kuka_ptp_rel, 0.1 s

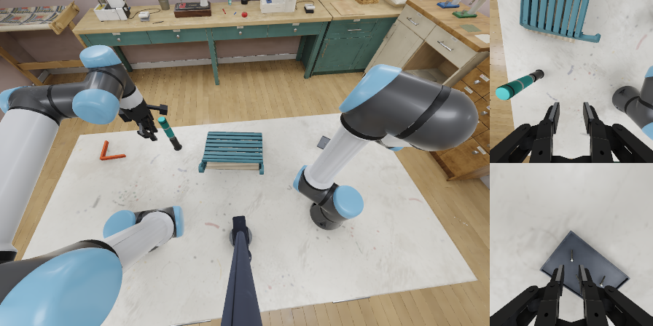R joints -46 5 132 135 92 135, 421 -619 55, -5 0 -100, 2 100 -1, 22. L joints -3 -25 112 87 90 93, 379 301 330, 0 0 -100, -100 -10 0, 36. Camera -94 -7 847, 49 -6 -87, -11 -99 0

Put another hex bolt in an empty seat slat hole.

R: PTP_REL {A1 0.00, A2 0.41, A3 0.19, A4 0.59, A5 0.00, A6 0.00}
R: GRIP(11.3)
